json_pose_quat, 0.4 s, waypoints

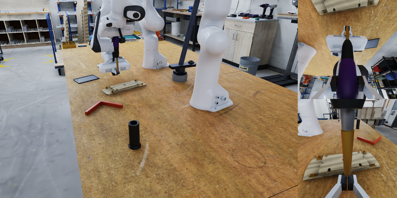R 399 -91 77, -4 97 -25, 100 4 0, 2. L 398 -80 282, 4 -48 -88, 100 9 0, 34. Camera 692 1173 509, -33 -84 -44, -93 37 0
{"right": {"position": [0.399, -0.091, 0.077], "rotation": [0.440, -0.546, -0.573, -0.424], "gripper": 0.002}, "left": {"position": [0.398, -0.080, 0.282], "rotation": [0.182, 0.655, 0.714, -0.166], "gripper": 0.034}}

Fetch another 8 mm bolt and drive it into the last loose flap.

{"right": {"gripper": 0.000}, "left": {"position": [0.399, -0.080, 0.275], "rotation": [0.183, 0.655, 0.714, -0.167], "gripper": 0.000}}
